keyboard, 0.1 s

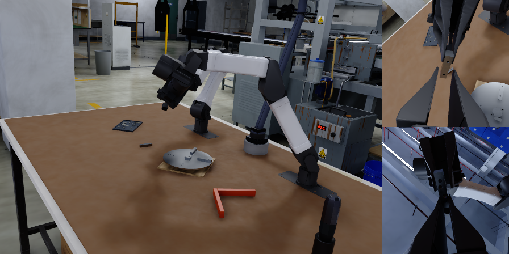R -35 255 1251, 11 -26 -96, 83 56 -5, 10. L -39 259 1221, -29 52 80, 83 55 -7, 21. Camera 531, 2 31 95, 100 -6 0

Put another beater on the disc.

R> x10 L> f2
